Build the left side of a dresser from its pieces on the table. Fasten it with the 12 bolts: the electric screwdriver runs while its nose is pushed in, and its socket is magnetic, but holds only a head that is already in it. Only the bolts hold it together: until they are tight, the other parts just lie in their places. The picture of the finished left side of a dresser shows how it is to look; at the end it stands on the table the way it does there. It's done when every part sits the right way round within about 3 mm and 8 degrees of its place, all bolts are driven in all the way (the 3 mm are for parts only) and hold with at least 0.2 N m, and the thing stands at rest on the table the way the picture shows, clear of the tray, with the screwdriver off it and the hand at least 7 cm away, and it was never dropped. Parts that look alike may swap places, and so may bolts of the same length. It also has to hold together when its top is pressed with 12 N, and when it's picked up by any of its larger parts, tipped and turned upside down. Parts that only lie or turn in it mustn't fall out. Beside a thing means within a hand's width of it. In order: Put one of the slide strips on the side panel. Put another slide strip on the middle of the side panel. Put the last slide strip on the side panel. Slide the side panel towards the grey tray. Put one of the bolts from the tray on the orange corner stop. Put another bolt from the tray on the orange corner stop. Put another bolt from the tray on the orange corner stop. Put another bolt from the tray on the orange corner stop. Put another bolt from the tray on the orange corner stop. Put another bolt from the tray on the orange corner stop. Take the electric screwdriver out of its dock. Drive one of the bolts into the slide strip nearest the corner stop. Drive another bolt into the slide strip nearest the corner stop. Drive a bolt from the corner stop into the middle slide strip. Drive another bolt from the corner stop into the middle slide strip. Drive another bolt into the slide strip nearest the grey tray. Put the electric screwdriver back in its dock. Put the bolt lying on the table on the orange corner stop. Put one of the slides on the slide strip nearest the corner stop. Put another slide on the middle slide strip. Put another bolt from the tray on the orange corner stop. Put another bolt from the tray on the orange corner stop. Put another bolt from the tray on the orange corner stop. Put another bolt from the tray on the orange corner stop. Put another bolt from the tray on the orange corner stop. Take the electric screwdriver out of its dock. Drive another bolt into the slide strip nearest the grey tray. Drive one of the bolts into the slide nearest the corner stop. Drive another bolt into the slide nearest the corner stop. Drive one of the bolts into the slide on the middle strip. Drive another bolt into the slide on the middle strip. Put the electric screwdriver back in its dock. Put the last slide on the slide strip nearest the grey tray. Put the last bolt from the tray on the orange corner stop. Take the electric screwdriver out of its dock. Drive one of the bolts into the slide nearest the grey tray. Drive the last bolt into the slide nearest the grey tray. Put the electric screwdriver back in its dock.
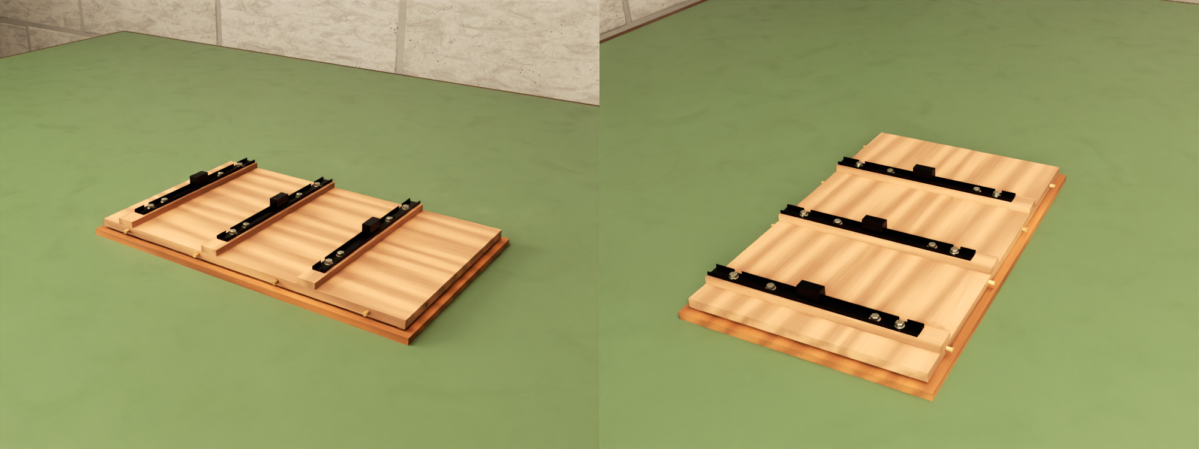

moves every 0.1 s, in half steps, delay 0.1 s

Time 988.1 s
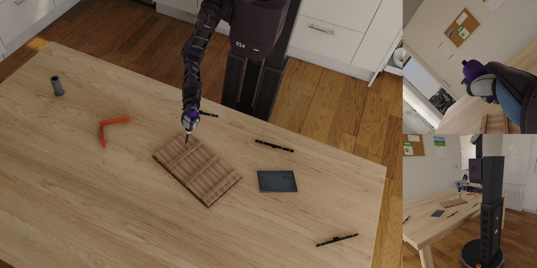C552 R515749452559495420420485442000t531555585i516528562m505527561r493524557l481527549e508759566

R508518499l501510493
R504518498498502498500
hold
hold
R502500500502500500500
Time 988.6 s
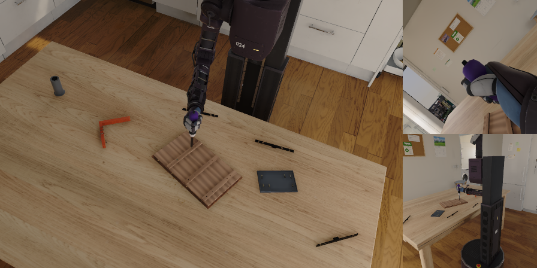C552 R516752452555489417416489446000t531555585i516528562m505527561r493524557l481527549e520761566

hold
Rm499512486
R502498498
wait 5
Rm500511485
hold
hold
hold
hold
Rm501511485
hold
R504500498
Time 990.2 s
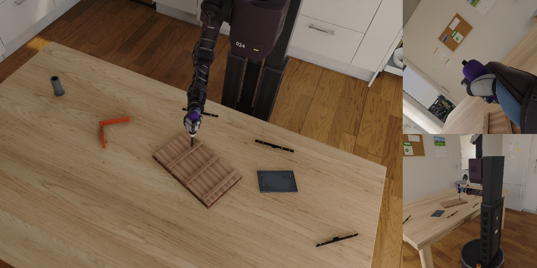C552 R516752452555490417416489446000t531555585i516528562m505527561r493524557l481527549e520761566

R506500498
hold
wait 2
Rr499513490
Rm500512486
hold
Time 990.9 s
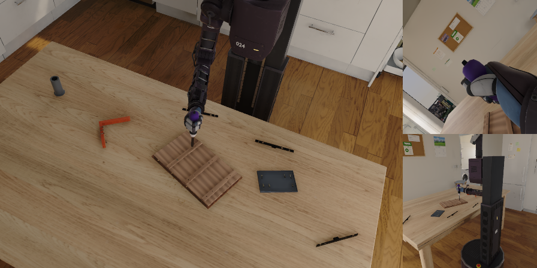C552 R516752452555490417416489446000t531555585i516528562m505527561r493524557l481527549e521761566

hold
hold
hold
Rm499511485
hold
hold
hold
Rl502510492
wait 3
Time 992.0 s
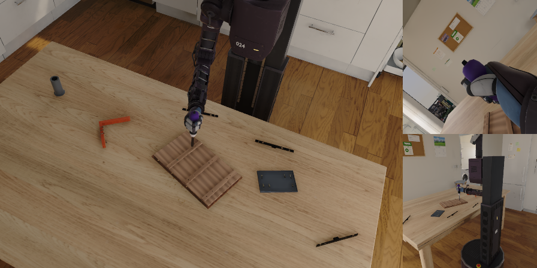C552 R516752452555490417416489446000t531555585i516528562m504527561r493524557l481527549e521761566

R502502500i501509480
R502506500m500512486
R502508500
R502510500l502510493
R502510498
R502510498i502509480
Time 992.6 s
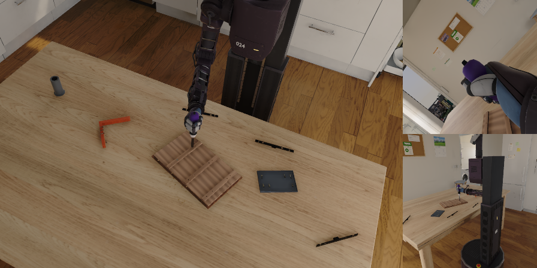C552 R516754452555490417416489446000t531555585i516528562m504527561r493524557l481527549e521761566

R500510498
hold
hold
R504500498m501511486
R504504498
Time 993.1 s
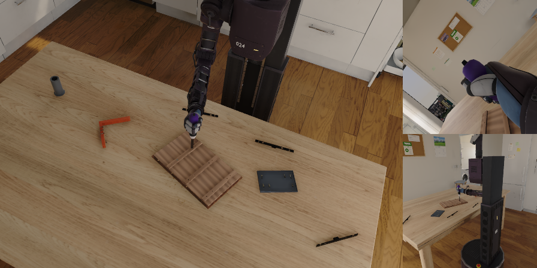C552 R516755452555490417416489446000t531555585i516528562m504527561r493524557l481527549e521761566

R504508496
R504508496
R504510498
R502508498
Rm499511486
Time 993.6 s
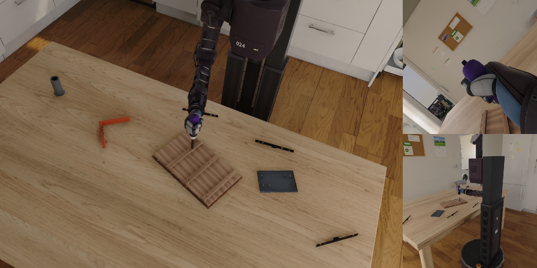C552 R517756452555491417417488446000t531555585i516528562m505527561r493524557l482527549e522761565

hold
hold
hold
R502508498
Rr498513490
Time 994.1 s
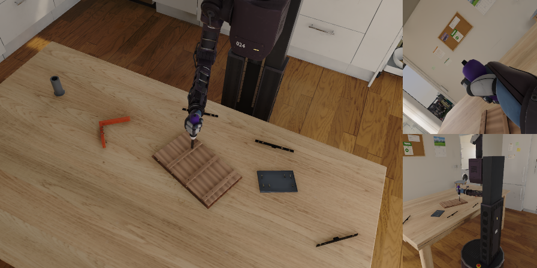C552 R517756452555491417417488446000t531555585i516528562m504527561r493524557l482527549e522761565

hold
hold
hold
hold
hold
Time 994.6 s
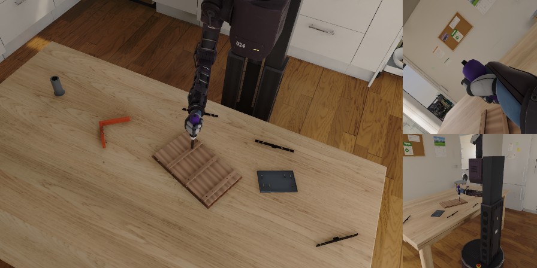C552 R517757452555491417417488446000t531555585i516528562m504527561r493524557l482527549e522761565

R500508500
hold
hold
hold
Rl501511494
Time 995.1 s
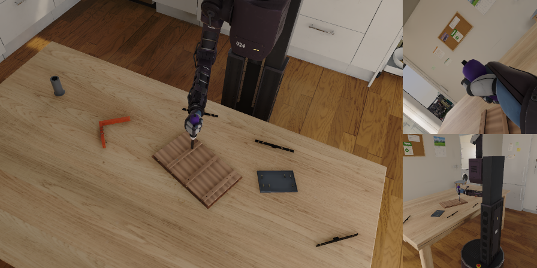C552 R517757452555491417417488446000t531555585i516528562m504527561r493524557l482527549e522761565

Rm500511485
R502508498
hold
hold
hold
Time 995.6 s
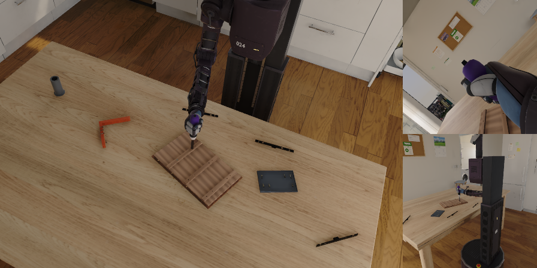C552 R517757452555491417417489446000t531555585i516528562m505527561r492524557l482527549e522761565

Rt498506497
hold
R500508498
Rl501510493
hold
